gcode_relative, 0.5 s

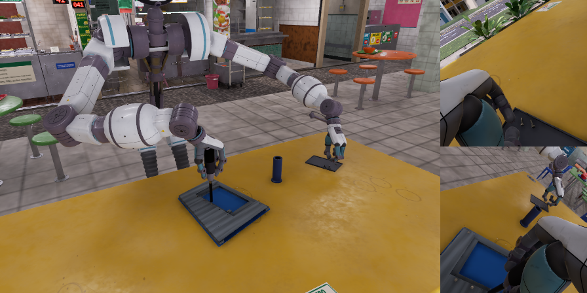R 642 -1 921, 3 -4 -100, -26 96 -5, 23, tips 19 31 152, 33 71 153, 9 77 154. L 600 636 792, -1 -12 -99, -98 20 -2, 1, tips 24 -43 133, 27 -73 135, 9 -55 93. Base. Camera 1529 -368 1458, -83 38 -42, 43 90 -3

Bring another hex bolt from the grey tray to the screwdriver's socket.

T1 G91 G1 X0.5 Y1.1 Z-4.9 A0.0 B0.0 C0.0 S8.1
